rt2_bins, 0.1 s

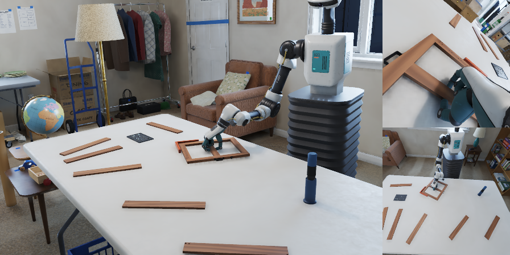R 463 -397 -1, 0 0 -100, 76 -64 0, 13, tips 17 27 107, 17 66 107, 6 45 63, -10 43 56, -22 42 51. Base. Camera 1948 684 692, -74 -61 -29, -62 78 -4

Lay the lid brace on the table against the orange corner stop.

0 128 128 127 128 128 128 255 128 128 128 128 128 128 128 128 128 128 128 128 128 128 128 128 128 128
